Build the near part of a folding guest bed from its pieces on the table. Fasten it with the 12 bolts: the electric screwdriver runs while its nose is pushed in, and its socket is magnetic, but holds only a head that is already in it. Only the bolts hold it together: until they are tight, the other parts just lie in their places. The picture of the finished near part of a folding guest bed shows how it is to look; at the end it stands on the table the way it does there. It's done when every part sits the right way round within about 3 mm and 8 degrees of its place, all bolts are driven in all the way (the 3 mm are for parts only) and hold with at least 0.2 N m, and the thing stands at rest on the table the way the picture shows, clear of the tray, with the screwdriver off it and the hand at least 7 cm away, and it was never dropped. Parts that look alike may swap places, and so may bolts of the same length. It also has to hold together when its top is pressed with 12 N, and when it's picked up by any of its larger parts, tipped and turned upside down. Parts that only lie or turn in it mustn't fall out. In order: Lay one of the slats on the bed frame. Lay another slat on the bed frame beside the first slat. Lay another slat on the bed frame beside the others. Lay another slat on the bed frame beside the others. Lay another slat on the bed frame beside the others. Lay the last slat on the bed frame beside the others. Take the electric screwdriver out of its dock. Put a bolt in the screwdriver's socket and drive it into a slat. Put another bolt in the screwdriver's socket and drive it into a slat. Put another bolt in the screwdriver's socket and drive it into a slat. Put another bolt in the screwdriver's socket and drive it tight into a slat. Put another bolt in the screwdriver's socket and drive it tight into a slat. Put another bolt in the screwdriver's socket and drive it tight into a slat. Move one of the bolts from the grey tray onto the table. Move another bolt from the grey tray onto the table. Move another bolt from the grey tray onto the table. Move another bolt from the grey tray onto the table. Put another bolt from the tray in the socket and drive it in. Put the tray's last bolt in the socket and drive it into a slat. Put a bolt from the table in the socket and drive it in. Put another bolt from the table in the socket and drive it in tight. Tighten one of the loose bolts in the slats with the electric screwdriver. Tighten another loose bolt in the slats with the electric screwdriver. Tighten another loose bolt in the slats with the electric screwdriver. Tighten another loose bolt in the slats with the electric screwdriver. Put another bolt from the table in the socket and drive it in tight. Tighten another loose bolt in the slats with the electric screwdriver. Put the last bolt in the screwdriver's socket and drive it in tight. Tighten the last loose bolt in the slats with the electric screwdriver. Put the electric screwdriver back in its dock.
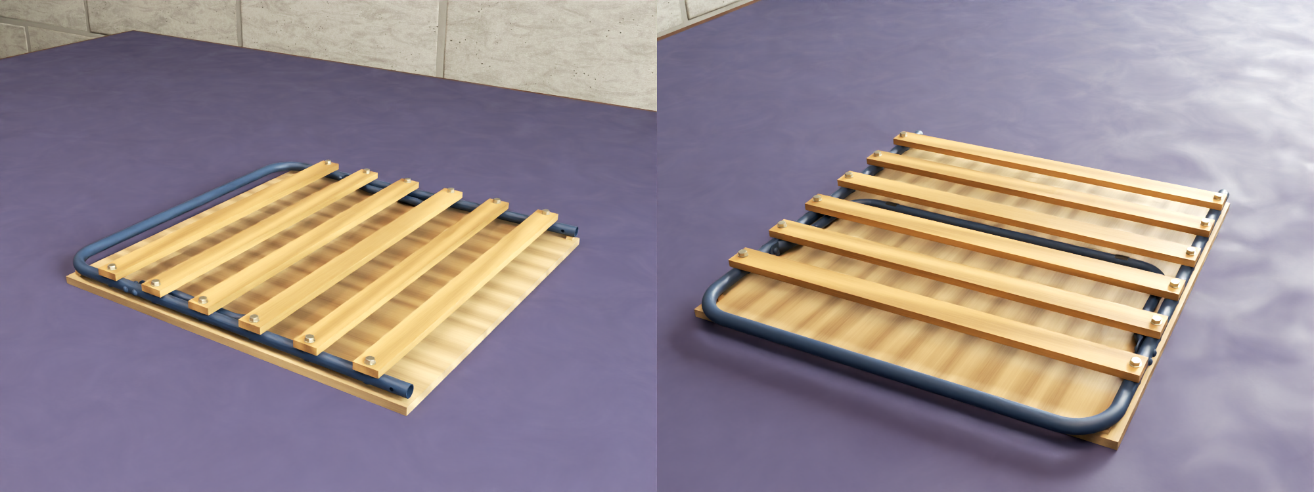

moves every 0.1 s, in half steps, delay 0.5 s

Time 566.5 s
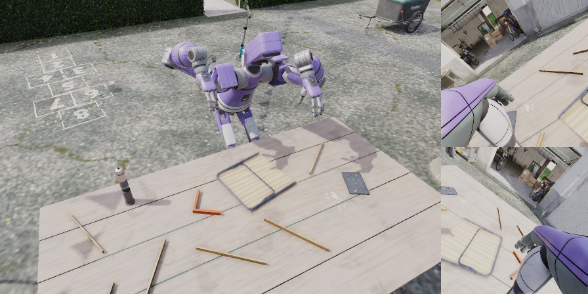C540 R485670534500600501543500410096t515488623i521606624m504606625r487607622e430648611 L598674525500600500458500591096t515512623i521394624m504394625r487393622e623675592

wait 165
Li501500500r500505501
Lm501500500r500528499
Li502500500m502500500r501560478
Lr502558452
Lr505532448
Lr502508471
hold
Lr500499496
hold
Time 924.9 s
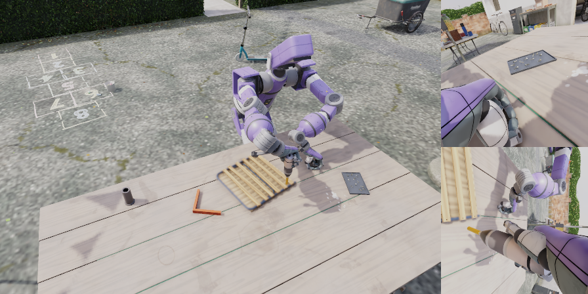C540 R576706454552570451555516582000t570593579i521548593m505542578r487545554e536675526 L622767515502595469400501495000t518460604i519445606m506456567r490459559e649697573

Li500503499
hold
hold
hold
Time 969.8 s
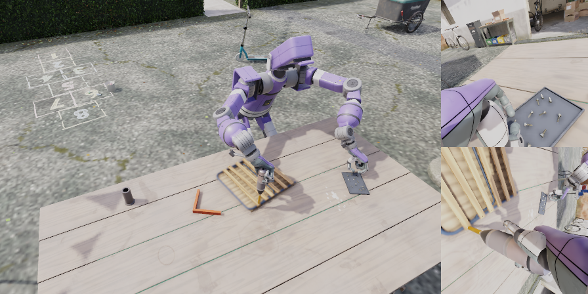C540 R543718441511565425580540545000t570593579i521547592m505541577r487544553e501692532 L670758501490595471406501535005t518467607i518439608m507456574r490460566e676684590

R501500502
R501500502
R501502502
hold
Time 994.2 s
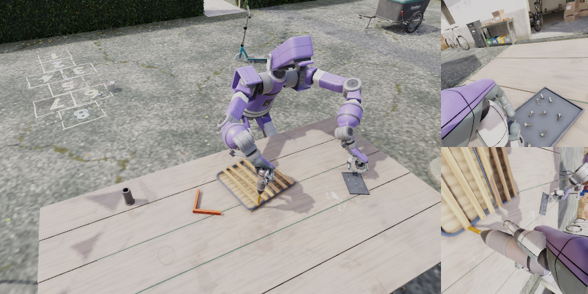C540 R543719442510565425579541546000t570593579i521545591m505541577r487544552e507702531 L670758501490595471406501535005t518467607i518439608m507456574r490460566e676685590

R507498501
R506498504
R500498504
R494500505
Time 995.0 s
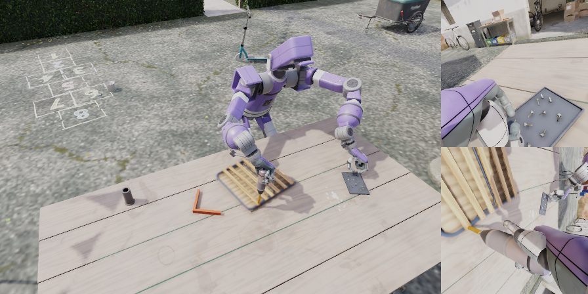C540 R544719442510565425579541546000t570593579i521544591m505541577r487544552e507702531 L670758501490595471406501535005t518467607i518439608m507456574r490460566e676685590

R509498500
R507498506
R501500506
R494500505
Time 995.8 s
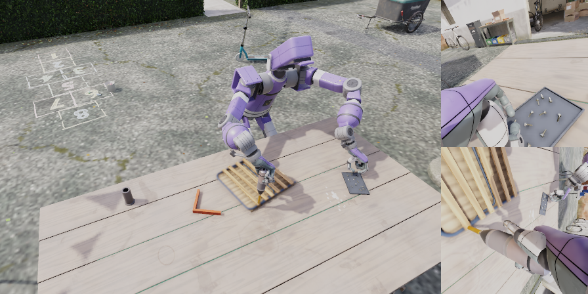C540 R544719442510565425579541546000t570593579i521544591m505540577r487544552e507702531 L670758501490595471406501535005t518467607i518439608m507456574r490460566e676685590

R506498499
R504498503
hold
R496500502
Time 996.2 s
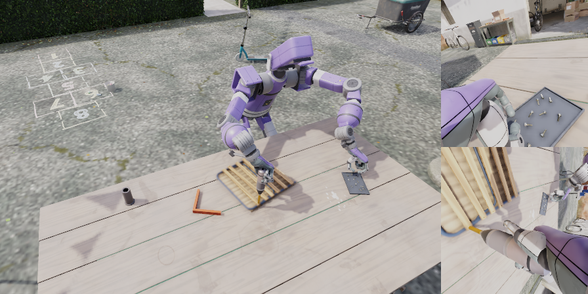C540 R542719442510565425579540546000t570593579i521544591m505540577r487544551e507702531 L670758501490595471406501535005t518467607i518439608m507456574r490460566e676685590

hold
hold
hold
hold
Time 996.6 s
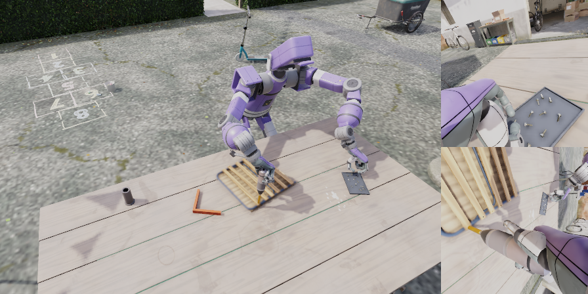C540 R543719442510565425579541546000t570593579i521544591m505540577r487544551e507702531 L670758501490595471406501535005t518467607i518439608m507456574r490460566e676685590

Re527522496
hold
R503500501
hold
hold
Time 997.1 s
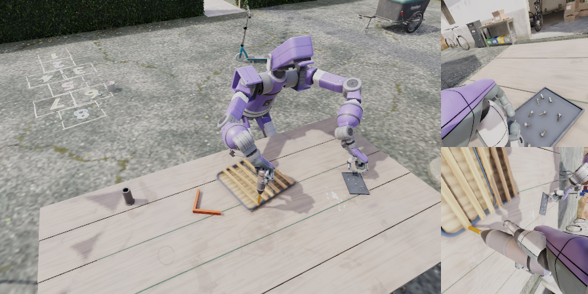C540 R543719442510565425579541546000t570593579i521544591m505540577r487544551e507702531 L670758501490595471406501535005t518467607i518439608m507456574r490460566e676685590

hold
hold
hold
hold
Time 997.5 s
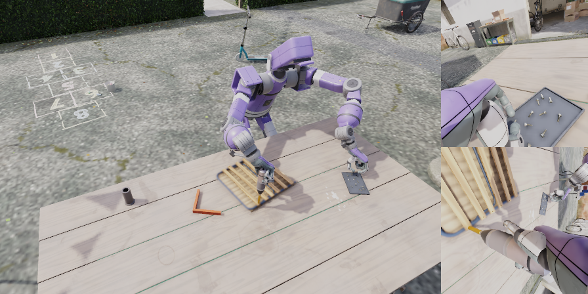C540 R543719442510565425579541546000t570593579i521544591m505540577r487544551e510704530 L670758501490595471406501535005t518467607i518439608m507456574r490460566e676685590

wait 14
R500500500
R500502500
R500506500
R499508498
R501508497
R501510497
hold
hold
Rr501502497
hold
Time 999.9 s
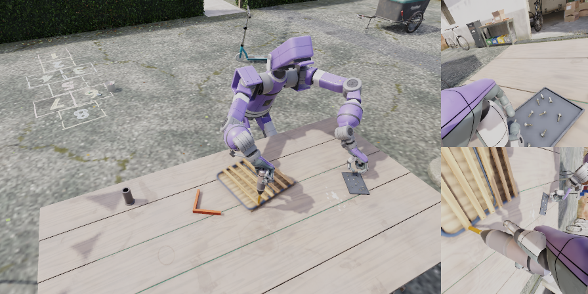C540 R543720442510565425579540546000t570593579i521544591m505540577r487544551e510704530 L670758501490595471406501535005t518467607i518439608m507456574r490460566e676685590

hold
hold
hold
hold
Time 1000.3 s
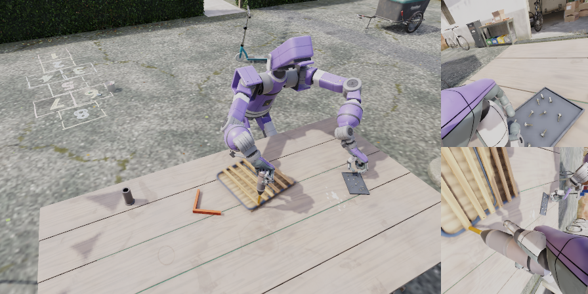C540 R543720442510565425579540546000t570593579i521544590m505540577r487544551e510704530 L670758501490595471406501535005t518467607i518439608m507456574r490460566e676685590

hold
hold
hold
hold
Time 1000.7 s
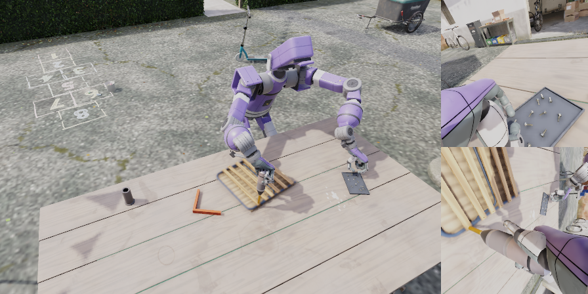C540 R543720442510566425579540546000t570593579i521544590m505540577r487544551e510704530 L670758501490595471406501535005t518467607i518439608m507456574r490460566e676685590

hold
hold
hold
hold
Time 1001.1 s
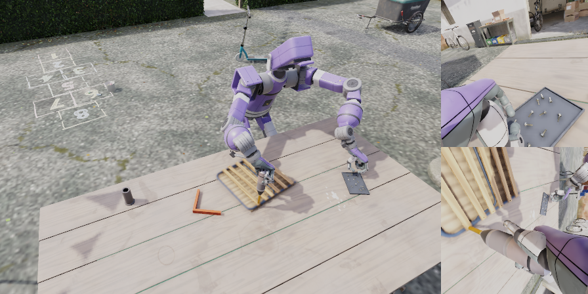C540 R543720442510566425579540546000t570593579i521544590m505540577r487544551e510704530 L670758501490595471406501535005t518467607i518439608m507456574r490460566e676685590

hold
hold
hold
hold
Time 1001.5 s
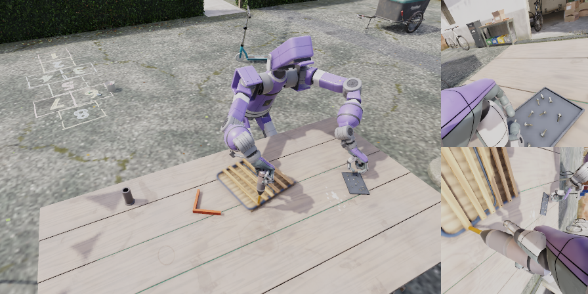C540 R543720442510566425579540546000t570593579i521544590m505540577r487544551e510704530 L670758501490595471406501535005t518467607i518439608m507456574r490460566e676685590

R500504500
R500502500
R498498505496500500500
R500496518487500500500
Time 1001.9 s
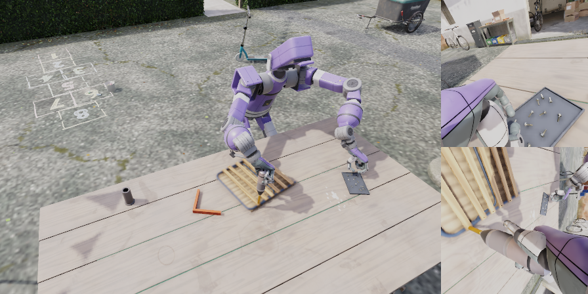C540 R543720442510566425579540546000t570593579i521544590m505540577r487544551e510705530 L670758501490595471406501535005t518467607i518439608m507456574r490460566e676685590

R498496532475500499500
R497496546466500498500
R497498555462500498500
R499502558462500498500
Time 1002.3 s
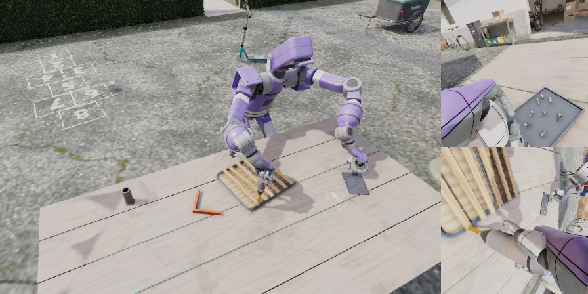C540 R543720442510565425579541546000t570593579i521544590m505540577r487544551e510705530 L670758501490595471406501535005t518467607i518439608m507456574r490460566e676685590

R500502551466498498500
R501502539473498499500
R500494524482498500500
R501480502498500501500
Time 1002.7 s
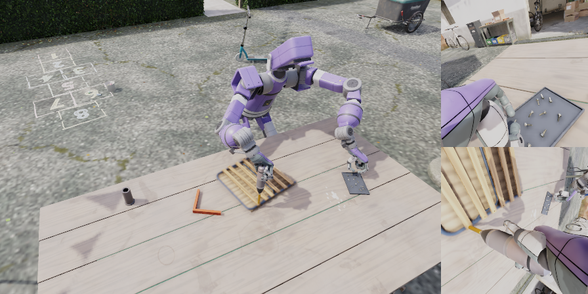C540 R543718449510550414579548537000t570593579i521544590m505540577r487544551e496717540 L670758501490595471406501535005t518467607i518439608m507456574r490460566e676685590

R501468475516500501500
R500462449533500500500
R501464437542500500500
R503468437545500501500
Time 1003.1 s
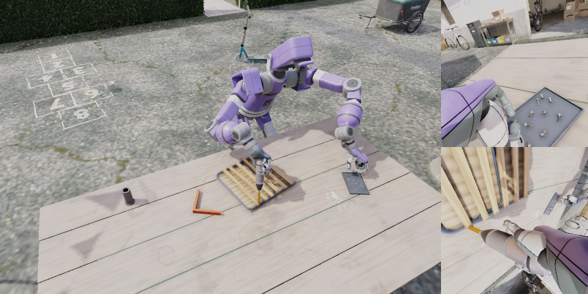C540 R543718458510530405579555526000t570593579i521544590m505540577r487544551e487724551 L670758501490595471406501535005t518467607i518439608m507456574r490460566e676685590

R504480447540500501500
R502488466528500502500
R503494483516500501500
R501496493
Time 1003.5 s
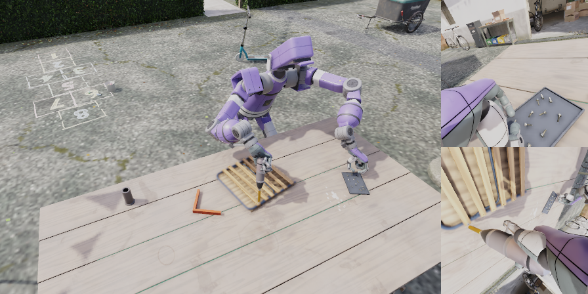C540 R543713451510543410580551533000t570593579i521544590m505540577r487544551e497714538 L670758501490595471406501535005t518467607i518439608m507456574r490460566e676685590

hold
R498500501501502502500
R499500503
hold
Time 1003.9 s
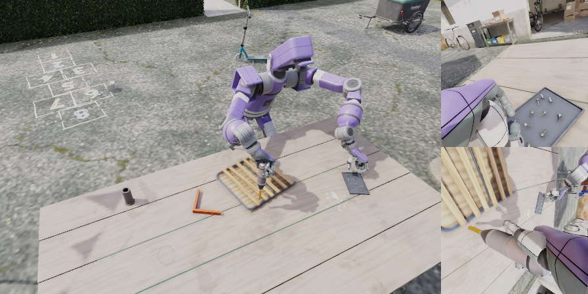C540 R543710442511564424579541545000t570593579i521544590m505540577r487544551e510699529 L670758501490595471406501535005t518467607i518439608m507456574r490460566e676685590

hold
hold
hold
hold
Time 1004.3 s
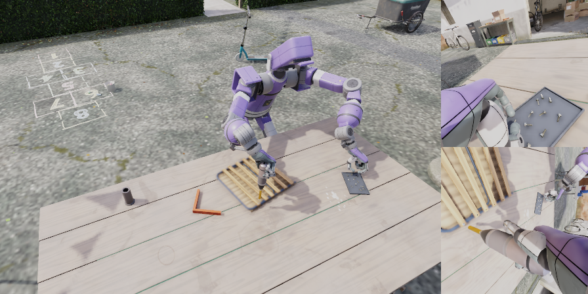C540 R543710441510565424579541545000t570593579i521544590m505540577r487544551e511698529 L670758501490595471406501535005t518467607i518439608m507456574r490460566e676685590

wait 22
R502492504
R509476514503498501500
R518456525
R530444539502496499500
R537440553500496500500
R538442566500494500500
R537446573502492499500
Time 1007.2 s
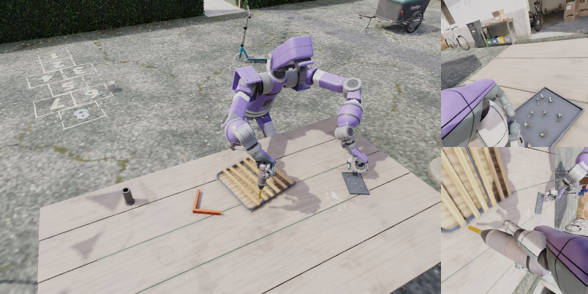C540 R543710442510565425579541545000t570593579i521544590m505540577r487544551e511698529 L670758501490595471406501535005t518467607i518439608m507456574r490460566e676685590

R526462574502492499500
R516480570503492501500e474512510
R505500553503492501500e463510515
R499514536503492501500
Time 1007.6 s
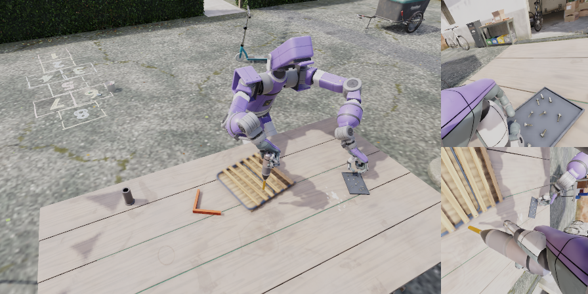C540 R550698451512565425578541547000t570593579i521544590m505540577r487544551e510698529 L670758501490595471406501535005t518467607i518439608m507456574r490460566e676685590

R498512519
hold
R499498503502500499500
hold
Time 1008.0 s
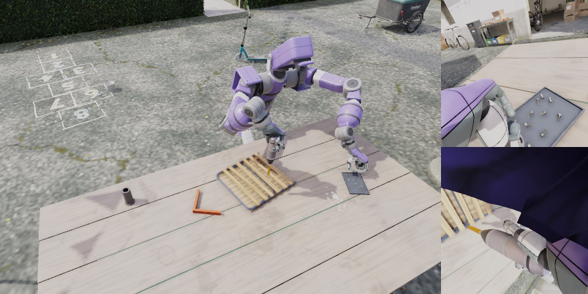C540 R555692466516564425575541551000t570593579i521544590m505540577r487544551e505700531 L670758501490595471406501535005t518467607i518439608m507456574r490460566e676685590

hold
hold
hold
hold
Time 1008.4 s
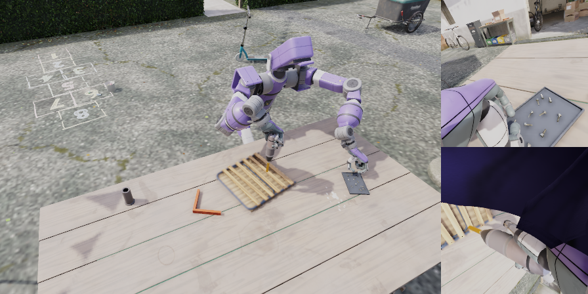C540 R555694469518565426574541553000t570593579i521544590m505540577r487544551e503702532 L670758501490595471406501535005t518467607i518439608m507456574r490460566e676685590

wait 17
L500498500
L500480500
L500458500
L500446500
L500450500
L499482498e498486501
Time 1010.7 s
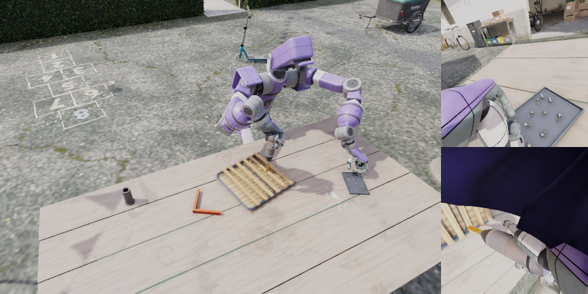C540 R555694469518565426574541553000t570593579i521544590m505540577r487544551e503702532 L670758501490595471406501535005t518467607i518439608m507456574r490460566e676685590

L499522498
L500548500
L500554500
L500538500
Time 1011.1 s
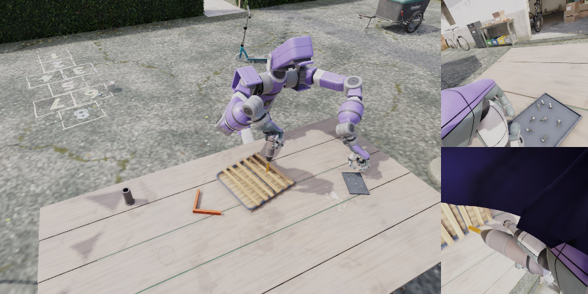C540 R555694469518564426574541553000t570593579i521544590m505540577r487544551e503702532 L670750501490595471406501535005t518467607i518439608m507456574r490460566e677680592

L498514501
hold
hold
hold
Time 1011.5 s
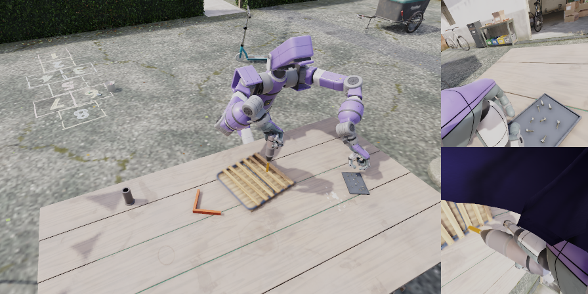C540 R555694469518565426574541553000t570593579i521544590m505540577r487544551e503702532 L670754501490595471406501535005t518467607i518439608m507456574r490460566e676684590

hold
hold
hold
hold
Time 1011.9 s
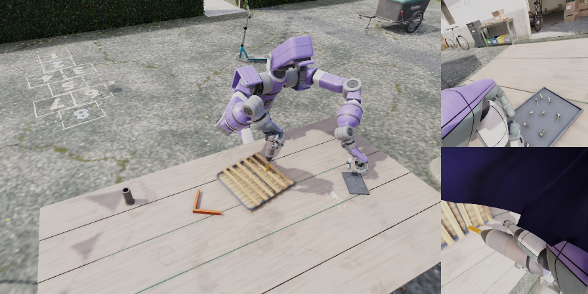C540 R555694469518565426574541553000t570593579i521544590m505540577r487544551e503702532 L670758501490595471406501535005t518467607i518439608m507456574r490460566e676685590

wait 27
L500500500
L499506494
L497512488
L494518483499502503500
L493522481e483510484
L496522486
L496518491
L498518496
L499514498
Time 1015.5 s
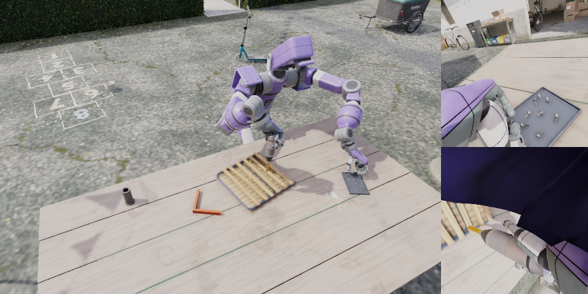C540 R555694469518565426574541553000t570593579i521544590m505540577r487544551e503702532 L669760498489595471407500536005t518467607i518439608m507456574r490460566e674687588

hold
L501502502
hold
hold
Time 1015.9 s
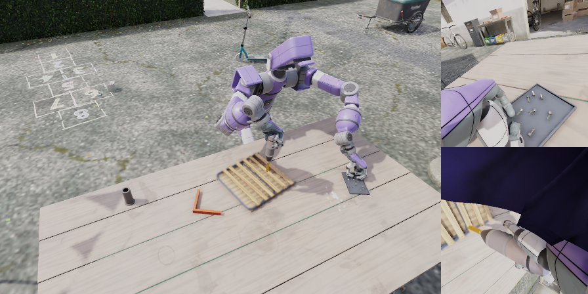C540 R555694469518565426574541553000t570593579i521544590m505540577r487544551e503702532 L668764496489595471407500536005t518467607i518439608m507456574r490460566e672689586

hold
hold
L500500500
L500502500
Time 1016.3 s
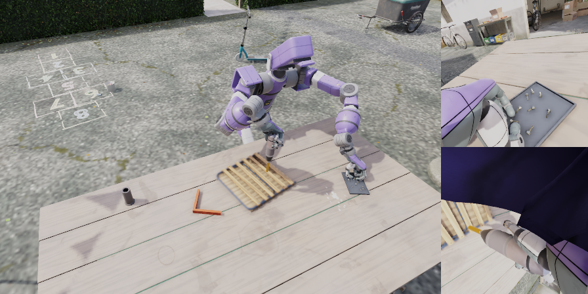C540 R555694469518565426574541553000t570593579i521544590m505540577r487544551e503702532 L668765496489595471407500536005t518467607i518439608m507456574r490460566e672690586

L500504500500502500500
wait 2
L500502500
L500504500
Lt500498500i501502500
Lt500498499i500502499m500500499
Lt500495498i500504498m500500497r500500497
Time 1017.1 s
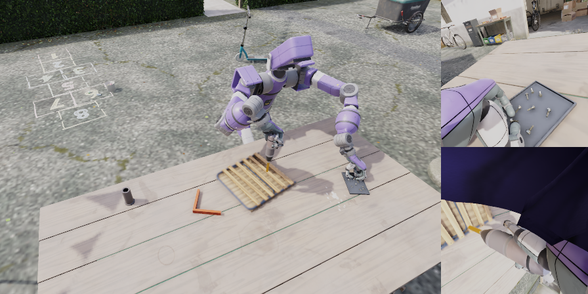C540 R555694469518565426574541553000t570593579i521544590m505540577r487544551e503702532 L668766496488595471407500537005t518467606i518439608m507456574r490460566e672690586

Li500504498
Lm500500497r500500497
Lt500498500m500500497r500500497
L500502500i500501500m500500497
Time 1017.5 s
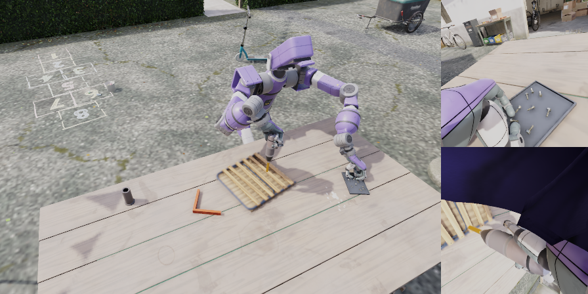C540 R555694469518564426574541553000t570593579i521544590m505540577r487544551e503702532 L668766496488595471407500537003t518466606i518440608m507456574r490460566e672690586

Lt500498500i500501500m500500497r500500497
L500504500i500502500m500500497r500499497
Lt500498500m500500497
Lm500500497r500499498
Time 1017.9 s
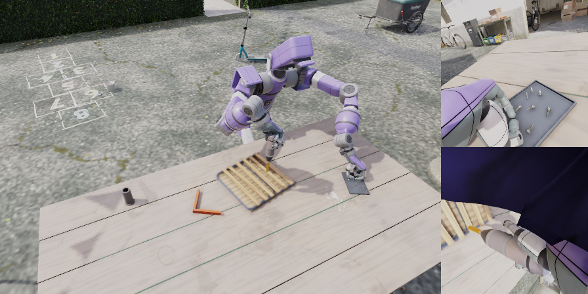C540 R555694469518565426574541553000t570593579i521544590m505540577r487544551e503702532 L668766496488595471407500537000t518462604i519444606m507456571r490460562e672691586

Lt500498500i500502500m500500497r500499498
Lm500499498
Lr500499499
Lm500499499
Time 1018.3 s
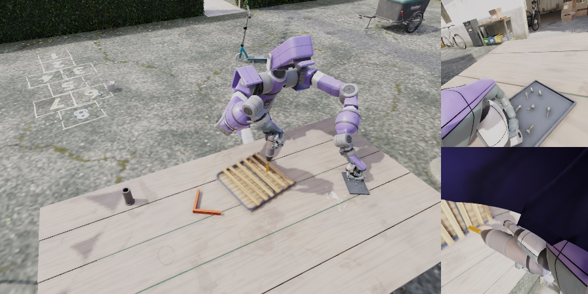C540 R555694469518564426574541553000t570593579i521544590m505540577r487544551e503702532 L668766496488595471407500537000t518460604i519445605m507456567r490459559e671691586

hold
hold
Le507670548
L498502501
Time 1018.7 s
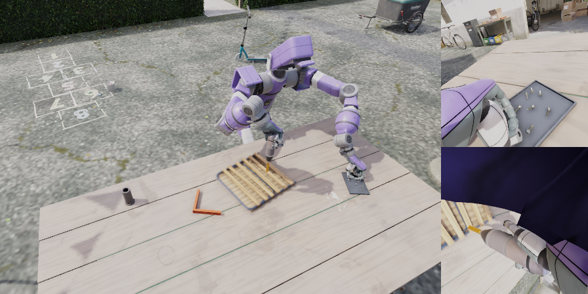C540 R555694469518564426574541553000t570593579i521544590m505540577r487544551e503702532 L669766496488595471407500537000t518460604i519446606m507455563r490457556e671691586

L523496511t500499500i500501500m500500501
L537490513m500501502r500500501
L513482505t500500501i500500501m500501503r500501502
L499472498i500501500m500501503r500501503
L500466500
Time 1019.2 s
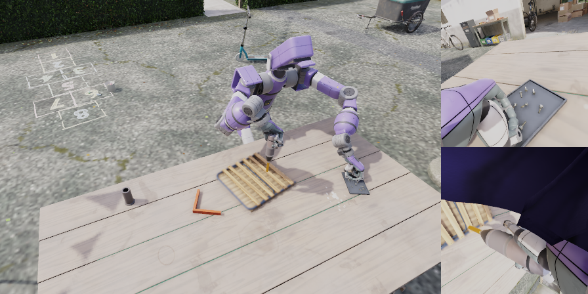C540 R555694469518565426574541553000t570593579i521544590m505540577r487544551e503702532 L664766495487595471408499540000t518459604i519446606m507455563r490457556e672704589

L500468500t499499500m500500502
R501498502 Lr500500501
L500496500t500499500
hold
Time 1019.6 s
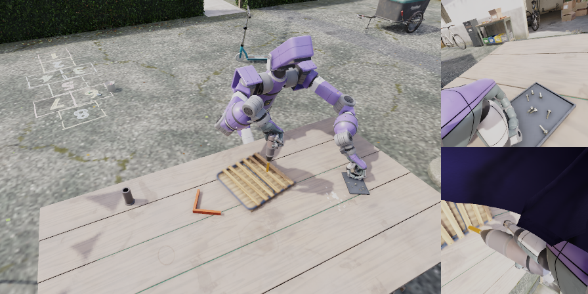C540 R555694469518565426574541553000t570593579i521544590m505540577r487544551e503702532 L668763496488595471407500537000t518459605i519446607m507456565r490458558e673710592

hold
hold
hold
hold
